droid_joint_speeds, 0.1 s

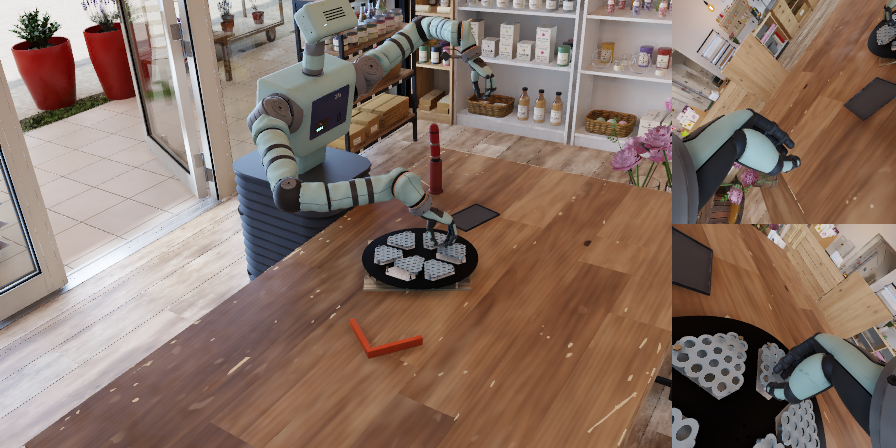R joints 61 52 -46 90 77 -68 36, 616 -180 66, 0 0 -100, 88 48 0, 14, tips 13 24 104, 17 49 106, 3 52 105. L joints 58 106 -28 121 114 -76 54, 469 332 295, 0 0 -100, -98 18 0, 10, tips 13 -27 105, 18 -51 105, 3 -50 105. Torso joints 187. Base. Camera 1396 -1573 1007, -55 68 -48, 80 60 -7

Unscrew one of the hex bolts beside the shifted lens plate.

[-0.02, -0.01, 0.00, -0.01, -0.02, 0.03, -0.02, 0.91, 0.000, 0.011, 0.000, 0.000, 0.000, 0.000, 0.000, 0.000, 0.000, 0.00, 0.00, 0.00, 0.00, 0.00, 0.00, 0.00, 0.87, 0.000, 0.000, 0.000, 0.000, 0.000, 0.000, 0.000, 0.000, 0.000, 0.000, 0.000, 0.000, 0.00]
